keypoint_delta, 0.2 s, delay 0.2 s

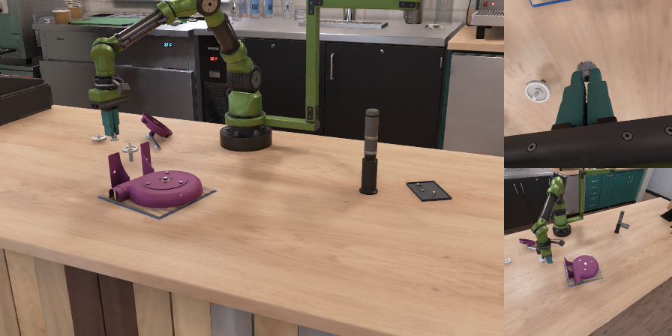R -401 480 1579, -1 100 0, -59 -1 -81, 8. Camera 614, -1 36 93, 100 2 0

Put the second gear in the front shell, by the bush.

R515477483493499499511499500
